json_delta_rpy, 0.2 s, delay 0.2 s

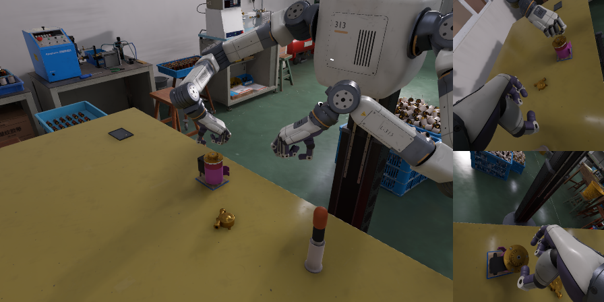R 396 -328 164, 4 -13 -99, -82 56 -11, 30, tips 16 16 107, 16 78 107, 7 44 74, -10 40 66, -21 39 59. L 400 13 252, 0 -1 -100, -57 82 0, 19, tips 17 -23 106, 17 -71 108, 6 -44 74, -9 -40 66, -21 -39 60. Base. Camera 1023 433 712, -58 -64 -50, -73 68 -2

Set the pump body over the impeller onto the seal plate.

{"right": {"position": {"x": 0.0, "y": 0.1, "z": 0.8}}}
